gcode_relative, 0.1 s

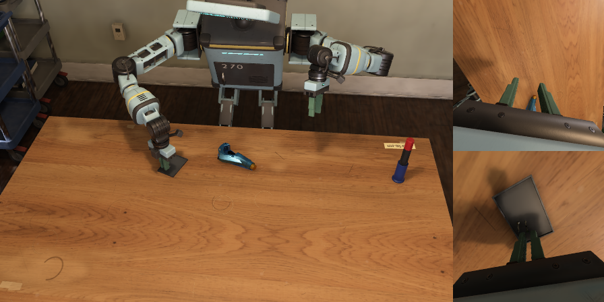R 566 -279 787, 0 0 -100, 57 82 0, 10. L 467 300 1032, 35 1 -94, 81 -50 30, 40. Base. Camera 1875 181 2157, -72 -11 -69, -12 99 -3

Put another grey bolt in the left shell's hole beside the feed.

T1 G91 G1 X0.0 Y0.0 Z-1.7
